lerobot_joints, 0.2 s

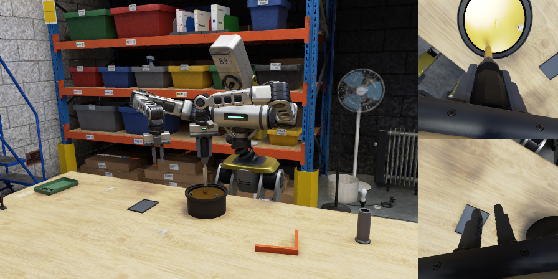R joints 124 63 -120 120 -77 84 -165, 369 -262 164, -1 1 -100, -61 79 1, 19. L joints 116 9 -100 93 -65 84 110, 387 -27 220, 0 0 -100, 51 -86 0, 34. Torso joints 331. Base. Camera 1634 596 602, -88 -42 -23, -43 90 -3
{"right_j1.pos": 123.7, "right_j2.pos": 63.1, "right_j3.pos": -119.5, "right_j4.pos": 120.5, "right_j5.pos": -76.8, "right_j6.pos": 83.6, "right_j7.pos": -165.2, "right_grip.pos": 18, "left_j1.pos": 116.3, "left_j2.pos": 9.3, "left_j3.pos": -100.4, "left_j4.pos": 93.0, "left_j5.pos": -64.5, "left_j6.pos": 83.7, "left_j7.pos": 110.2, "left_grip.pos": 31, "t1.pos": 330.8, "forward.pos": 0.0, "left.pos": 0.0, "turn_left.pos": 0.0}

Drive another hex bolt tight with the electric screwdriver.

{"right_j1.pos": 123.7, "right_j2.pos": 63.1, "right_j3.pos": -119.6, "right_j4.pos": 120.5, "right_j5.pos": -76.9, "right_j6.pos": 83.5, "right_j7.pos": -165.2, "right_grip.pos": 18, "left_j1.pos": 116.0, "left_j2.pos": 8.1, "left_j3.pos": -100.3, "left_j4.pos": 89.7, "left_j5.pos": -64.4, "left_j6.pos": 84.6, "left_j7.pos": 108.4, "left_grip.pos": 22, "t1.pos": 331.0, "forward.pos": 0.0, "left.pos": 0.0, "turn_left.pos": 0.0}
